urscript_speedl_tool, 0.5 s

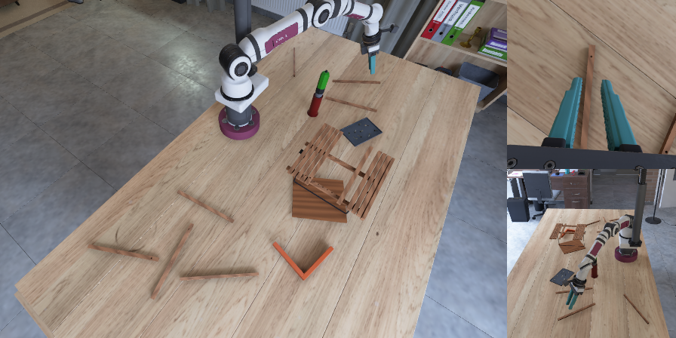R 542 647 900, 42 91 -2, -5 -1 -100, 24. Camera 725, 0 87 50, 100 0 0

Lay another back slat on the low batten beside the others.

speedl(in_tool([-0.039, -0.003, 0.092, 0.00, 0.00, 0.00]), a=5)
rq_move(178)
